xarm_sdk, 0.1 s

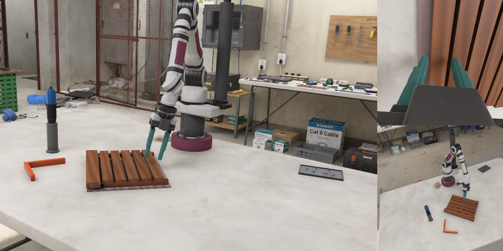R 334 66 56, 18 -15 -97, 72 -65 24, 37. Camera 1323 849 468, -81 -53 -24, -56 83 5
arm.set_servo_cartesian([334.3, 66.5, 55.6, 166.2, -0.4, 48.3])
arm.set_gripper_position(389)

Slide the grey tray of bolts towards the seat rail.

arm.set_servo_cartesian([333.6, 67.2, 59.6, 166.3, -0.4, 48.2])
